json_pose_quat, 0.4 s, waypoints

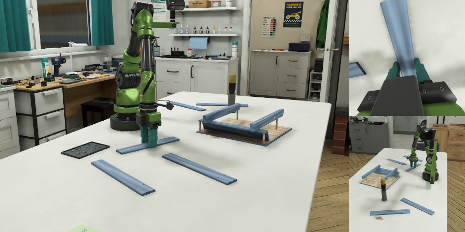R 220 -206 14, -1 1 -100, -89 45 1, 43. Camera 847 -1303 430, -42 88 -24, 90 43 0
{"arm": {"position": [0.220, -0.206, 0.014], "rotation": [0.001, 0.523, -0.852, -0.006], "gripper": 0.043}}

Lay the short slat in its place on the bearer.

{"arm": {"position": [0.295, -0.167, 0.088], "rotation": [0.003, 0.711, -0.704, -0.003], "gripper": 0.020}}
